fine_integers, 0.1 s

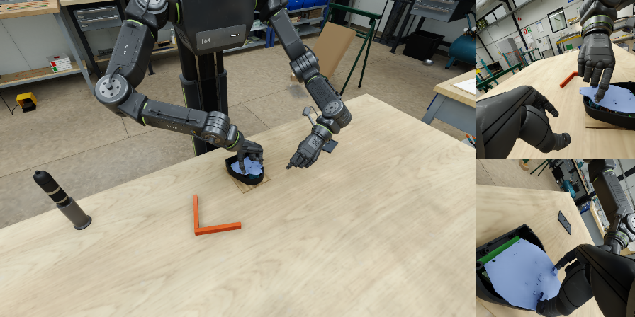R 506 -95 69, 29 3 -96, -7 100 1, 37, tips 12 5 105, 13 72 106, 5 38 52, -8 36 47, -18 35 43. L 565 12 82, -25 -38 -89, -56 81 -19, 18, tips 13 -18 104, 12 -61 105, 5 -37 62, -8 -34 56, -18 -33 50. Base. Camera 948 -388 617, -63 34 -70, 49 87 -1
50630,-9529,6897,-980,28415,315,3712,1220,527,10479,1270,7240,10557,542,3756,5241,-841,3595,4696,-1808,3513,4300,56541,1203,8174,7685,-26425,4293,1833,1295,-1796,10450,1228,-6100,10537,519,-3677,6237,-792,-3358,5560,-1808,-3295,5004,0,0,0

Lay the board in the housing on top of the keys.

50037,-9595,7486,-948,27159,357,2222,1290,1672,10463,1361,6059,10476,544,3681,5301,-884,3536,4729,-1775,3518,4315,56495,1190,8172,7690,-26432,4284,1777,1305,-1799,10451,1208,-6083,10535,512,-3628,6189,-792,-3358,5566,-1799,-3302,5005,-2,-9,-1
